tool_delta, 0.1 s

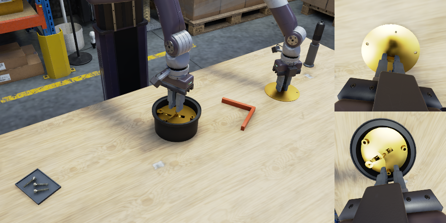R 29 637 843, -1 100 1, 81 1 -59, 19. L 472 740 1105, 0 100 0, -98 0 -18, 17. Base. Camera 1517, 0 62 79, 100 0 0

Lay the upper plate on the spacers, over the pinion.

R500500500500500500500 L500500496500500500483 B500500500
